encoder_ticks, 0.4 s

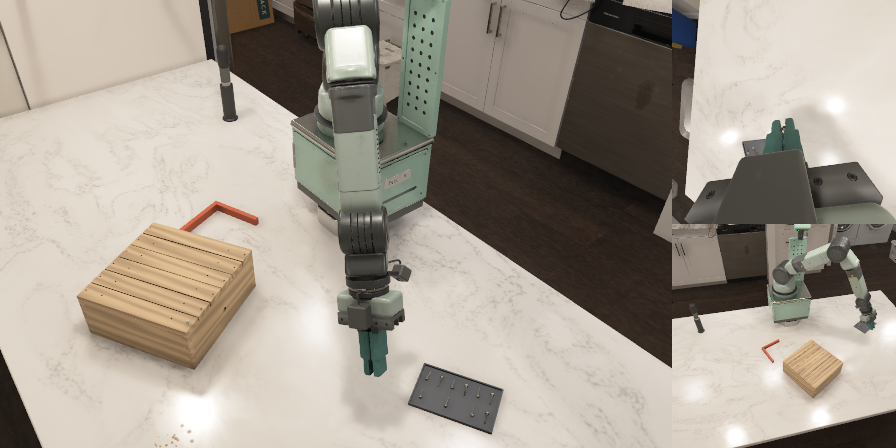R joints -49 49 7 103 6 1 23, 335 457 129, 21 42 -88, 42 -85 -31, 6. Camera 762 914 913, -48 -62 -62, -79 61 0
1495,2606,2127,3215,2121,2063,2307,6

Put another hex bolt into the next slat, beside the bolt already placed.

1588,2559,2144,3374,2089,1766,2288,0
